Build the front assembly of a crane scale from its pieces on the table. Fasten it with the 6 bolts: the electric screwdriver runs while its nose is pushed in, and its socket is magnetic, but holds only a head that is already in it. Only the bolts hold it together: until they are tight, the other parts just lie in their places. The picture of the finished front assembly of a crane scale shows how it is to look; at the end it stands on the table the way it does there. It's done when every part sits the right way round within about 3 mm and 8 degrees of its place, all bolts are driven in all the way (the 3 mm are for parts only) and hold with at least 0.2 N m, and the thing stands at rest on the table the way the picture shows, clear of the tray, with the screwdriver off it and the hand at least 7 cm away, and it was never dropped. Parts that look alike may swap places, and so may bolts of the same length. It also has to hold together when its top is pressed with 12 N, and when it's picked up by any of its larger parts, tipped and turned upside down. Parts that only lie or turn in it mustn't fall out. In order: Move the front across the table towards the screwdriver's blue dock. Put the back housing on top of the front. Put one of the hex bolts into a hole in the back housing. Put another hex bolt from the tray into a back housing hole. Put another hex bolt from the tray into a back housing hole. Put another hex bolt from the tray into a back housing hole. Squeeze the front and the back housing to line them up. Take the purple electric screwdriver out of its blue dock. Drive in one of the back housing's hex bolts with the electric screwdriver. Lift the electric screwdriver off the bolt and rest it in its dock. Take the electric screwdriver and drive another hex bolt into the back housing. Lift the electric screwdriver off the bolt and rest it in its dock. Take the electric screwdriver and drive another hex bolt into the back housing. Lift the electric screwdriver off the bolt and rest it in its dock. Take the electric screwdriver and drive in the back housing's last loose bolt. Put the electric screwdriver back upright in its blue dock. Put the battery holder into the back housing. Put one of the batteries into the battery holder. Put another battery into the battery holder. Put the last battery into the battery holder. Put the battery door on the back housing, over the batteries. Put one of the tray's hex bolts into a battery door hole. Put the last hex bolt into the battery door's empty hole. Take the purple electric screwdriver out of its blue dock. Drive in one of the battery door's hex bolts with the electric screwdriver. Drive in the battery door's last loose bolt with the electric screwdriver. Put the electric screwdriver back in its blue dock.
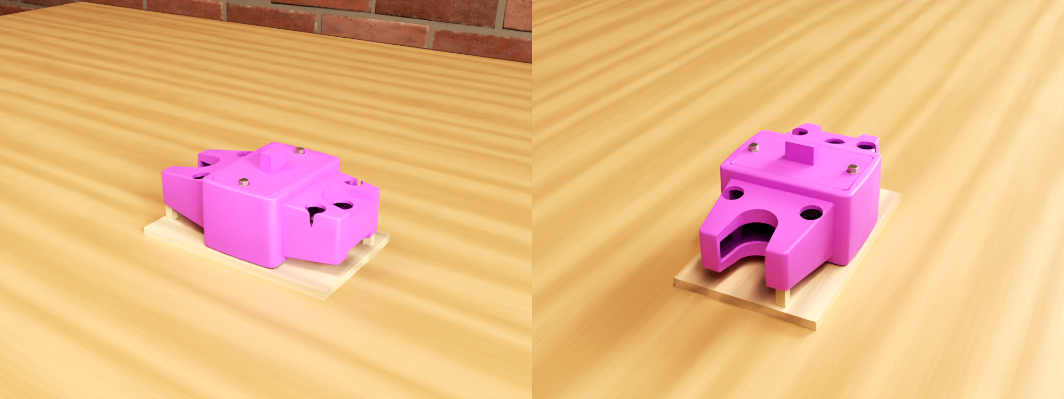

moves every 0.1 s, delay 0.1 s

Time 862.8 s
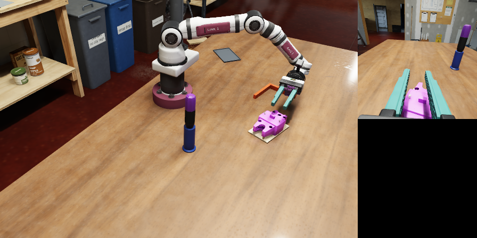C538 R586667481444516419418499557038

R454486491505508495508
R451487490505508495500
R451488489506509495509
R451491489506509495500
R450493490506509495506
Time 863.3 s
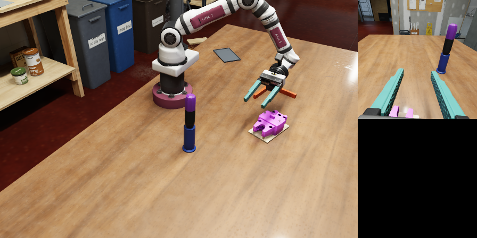C538 R562660475436529429425500566056

R449495490506509496500
R449498489506509496500
R450500489505509496500
R451502489505509496500
R456504490505508496500
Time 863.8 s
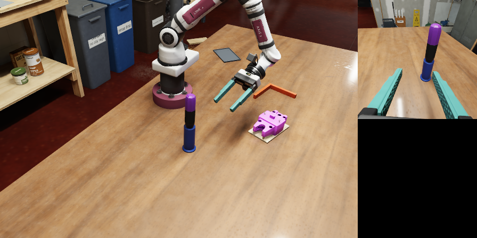C538 R533659470429543443437498578062

R462506492504507496500
R472505495503505498500
R482503496502503499500
R491502498501502499500
hold
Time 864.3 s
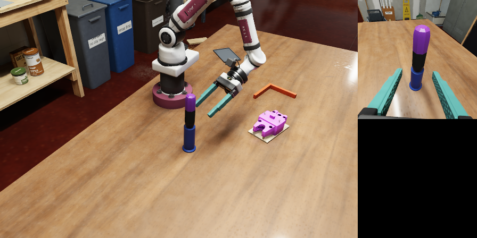C538 R520662467427548451443497582062

hold
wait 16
R500500500500500500496
R497501497
R492503493500499500496
R486504490
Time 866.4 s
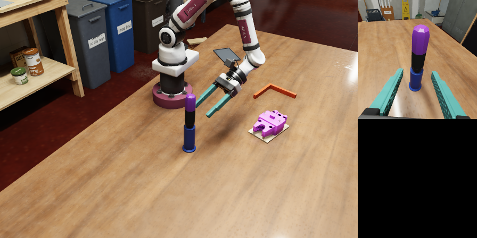C538 R519662467427548452443497582058

R481506488
R480505487500499501500
R483503488
R486502490
R488502491
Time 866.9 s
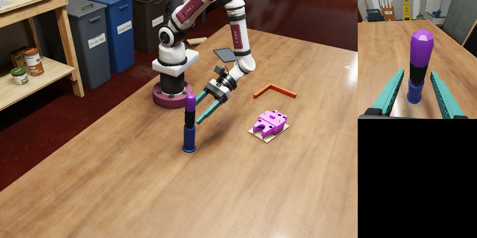C538 R510664460427548451442496581054

R492501494
hold
hold
R500500500500500500460
R500500500500500500460
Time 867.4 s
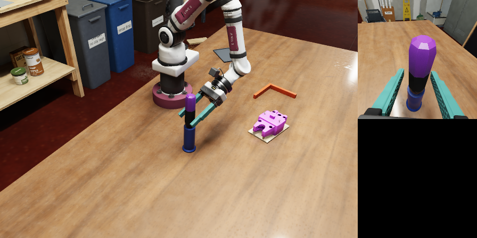C538 R507665458428548450442496581054

R500500500500500500460
R500500500500500500466
R500500500
hold
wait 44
R500497500
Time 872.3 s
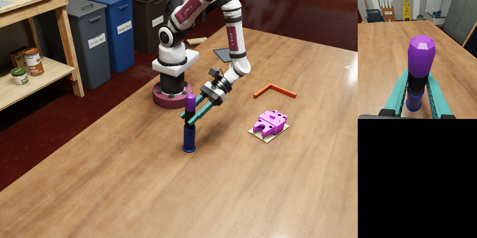C538 R507665458428548451442496581032

R500490500
R500480500
R500469500
R500463500
R500461500
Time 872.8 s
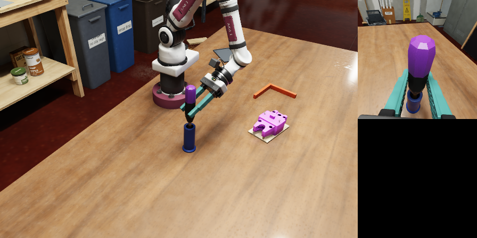C538 R507655458428549451442496581032

R501462501
R503462501
R513467503499499501500
R530476506499497501500
R543485509500495500500
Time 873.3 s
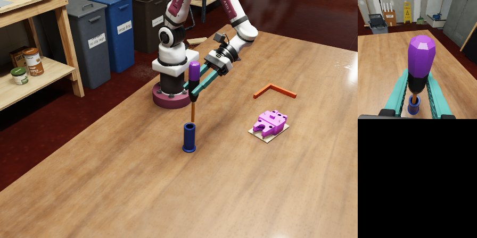C538 R511636459428548450441496581032

R549491511500494500500
R552494511500494500500
R552496511500494500500
R553498512500494500500
R553500512500493500500
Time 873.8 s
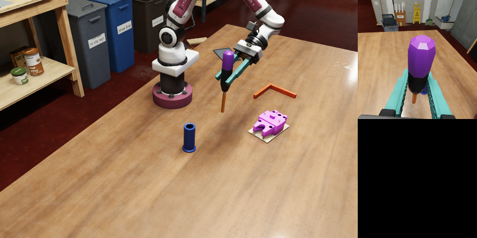C538 R537632465434548443433496574032

R553502512500493499500
R552505512500493499500
R552507512499493500500
R553508512499493500500
R553509512500493499500
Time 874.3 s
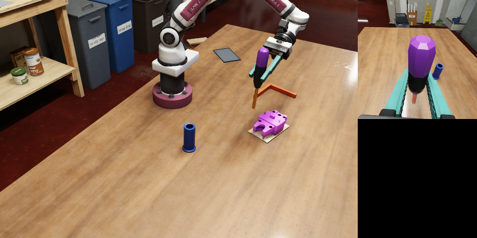C538 R564633472440548436425496566032

R552512512500493499500
R547517510499494499500
R537524507499495500500
R524526504500496500500
R512523502
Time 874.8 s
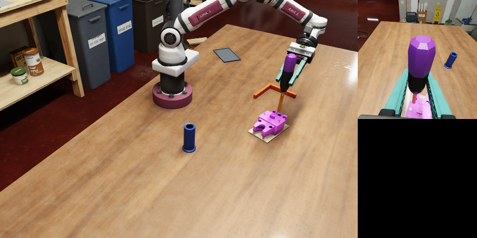C538 R587642477446548431420496560032

R505515501
R501507500
R500502500
hold
hold
hold
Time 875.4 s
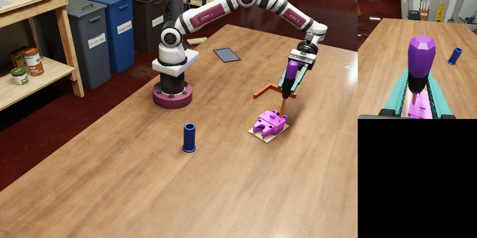C538 R589647477447548430419496558032

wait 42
R500501500
R501504501
R501506501
R501505501
R500504500
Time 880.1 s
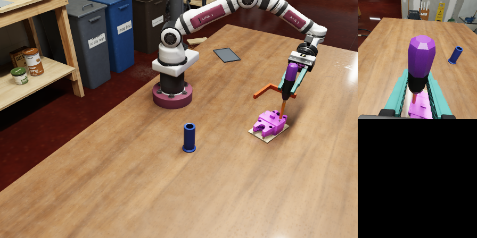C538 R590649477447548430419496558032

hold
hold
hold
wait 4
R500501500
R500502500
